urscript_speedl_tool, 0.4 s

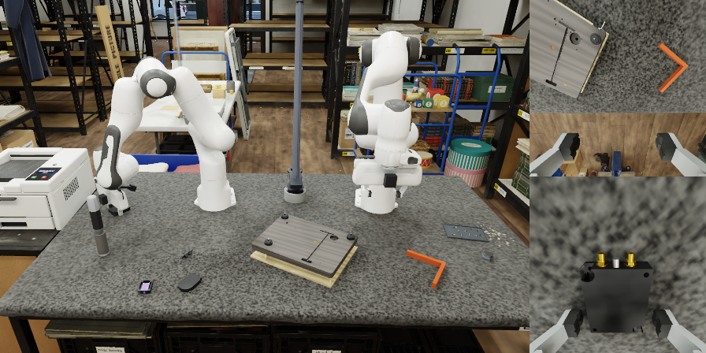R -644 859 1455, 0 100 1, 72 0 -69, 73. L 370 577 1072, 0 100 -1, 100 0 -3, 80. Camera 879, 0 44 90, 100 0 0

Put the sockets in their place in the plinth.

speedl(in_tool([0.001, 0.000, 0.012, 0.00, 0.00, 0.00]), a=5) # right
rq_move(22) # right
speedl(in_tool([0.000, 0.000, 0.000, 0.00, 0.00, 0.00]), a=5) # left
rq_move(0) # left
